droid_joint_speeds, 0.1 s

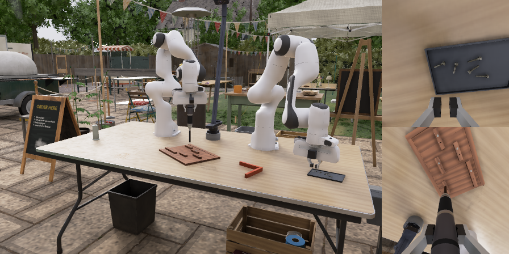R joints 26 -18 28 150 11 46 13, 305 -26 245, 1 0 -100, 54 -84 0, 30. L joints -59 22 14 141 -17 18 -46, 410 675 49, 0 0 -100, 28 96 0, 12. Camera 1811 738 511, -87 -44 -21, -45 89 0

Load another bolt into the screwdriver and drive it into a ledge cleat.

[0.00, 0.04, 0.02, 0.02, -0.01, -0.06, 0.02, 1.00, 0.00, 0.00, 0.00, 0.00, 0.00, 0.00, 0.00, 0.85]
